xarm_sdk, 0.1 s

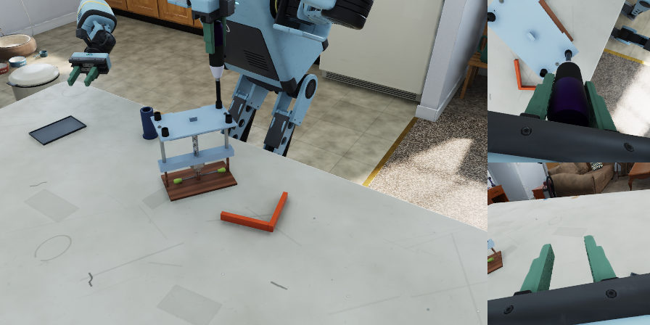R 556 -197 178, 81 57 -15, 58 -82 0, 40. L 422 240 356, 0 -1 -100, -98 -19 0, 37. Base. Camera 1160 980 762, -61 -54 -58, -66 75 -1
right.set_servo_cartesian([556.0, -196.8, 177.6, -179.2, -81.1, 34.4])
right.set_gripper_position(306)
left.set_servo_cartesian([421.6, 239.8, 356.4, 179.8, -0.8, -79.0])
left.set_gripper_position(283)
base.move(0.0, 0.0, 0.0)

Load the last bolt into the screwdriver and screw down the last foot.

right.set_servo_cartesian([556.3, -196.8, 177.4, -179.1, -81.1, 34.3])
left.set_servo_cartesian([422.0, 239.4, 361.0, 179.8, -1.1, -79.1])
left.set_gripper_position(5)
